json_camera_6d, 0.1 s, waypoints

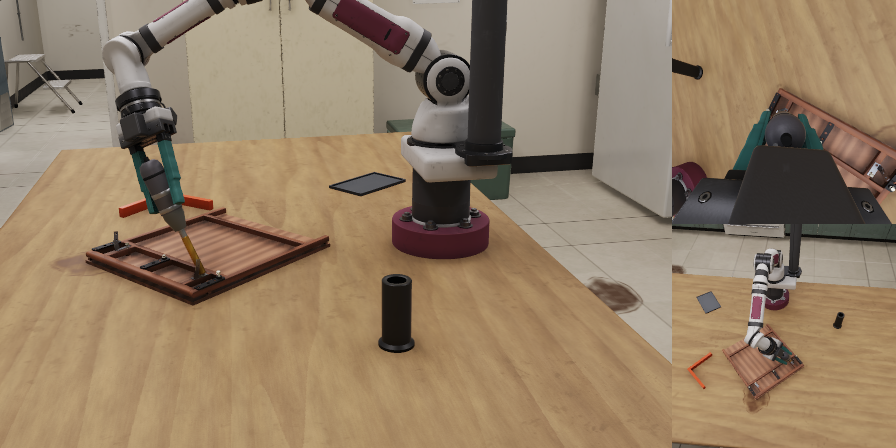R -260 -35 1208, 28 95 -14, -87 31 38, 35. Camera 1254, -2 -95 -33
{"arm": {"position": [-0.260, -0.035, 1.208], "rotation": [-0.405, -0.014, -0.914, -0.870, 0.313, 0.381], "gripper": 0.035}}

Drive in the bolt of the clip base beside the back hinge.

{"arm": {"position": [-0.260, -0.043, 1.205], "rotation": [-0.404, -0.015, -0.915, -0.874, 0.302, 0.381], "gripper": 0.001}}
